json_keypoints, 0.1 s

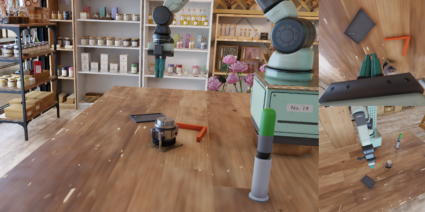R 457 -152 205, 2 10 -100, -99 14 -1, 6. Camera 312 1167 430, 10 -96 -26, -99 -11 3
{"arm": {"points": [454.3, -163.2, 323.9, 469.9, -153.3, 204.7, 444.2, -149.8, 204.4]}}

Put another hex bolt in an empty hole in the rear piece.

{"arm": {"points": [446.5, -102.7, 348.2, 458.3, -111.8, 228.6, 434.7, -111.0, 228.5]}}
